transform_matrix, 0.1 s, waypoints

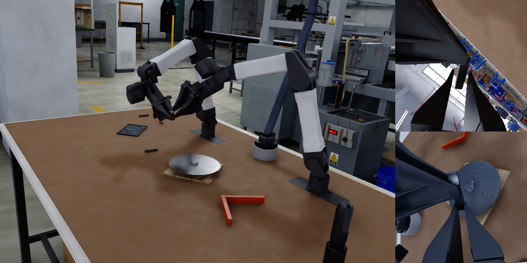R 357 -144 168, -10 83 -54, 88 -18 -44, 10. L 362 -120 187, 89 -15 -43, -12 84 -53, 21. Camera 1032 922 531, -57 -76 -31, -81 58 6
right matrix: 0.468 0.878 -0.099 0.357 0.522 -0.185 0.833 -0.144 0.713 -0.442 -0.544 0.168; gripper: 0.010
left matrix: -0.441 -0.121 0.889 0.362 -0.523 0.840 -0.145 -0.120 -0.729 -0.529 -0.434 0.187; gripper: 0.021

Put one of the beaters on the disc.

right matrix: 0.468 0.878 -0.098 0.358 0.522 -0.185 0.833 -0.144 0.713 -0.441 -0.545 0.168; gripper: 0.000
left matrix: -0.439 -0.125 0.890 0.362 -0.519 0.844 -0.137 -0.120 -0.733 -0.522 -0.435 0.187; gripper: 0.000
